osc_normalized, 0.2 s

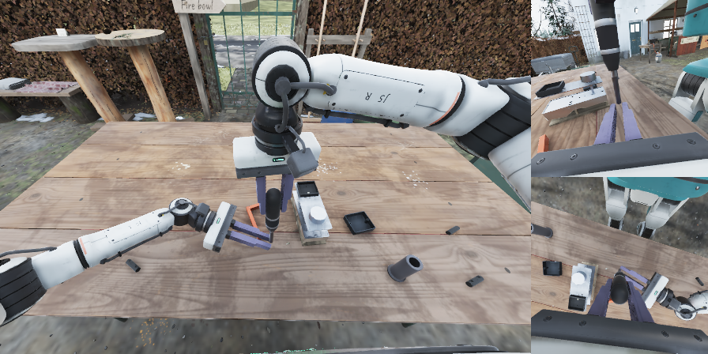R 375 -32 256, 0 0 -100, -9 100 0, 33. L 378 -20 71, -25 -92 -30, -97 26 0, 14. Base. Head -3 46. Camera 151 -4 580, 69 -4 -72, -5 -100 0

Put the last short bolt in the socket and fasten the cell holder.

[-0.006, 0.000, 0.004, 0.000, 0.000, 0.000, 0.64, 0.003, 0.036, -0.005, 0.000, 0.000, 0.000, 0.78, 0.000, 0.000, 0.000, 0.000, 0.000]
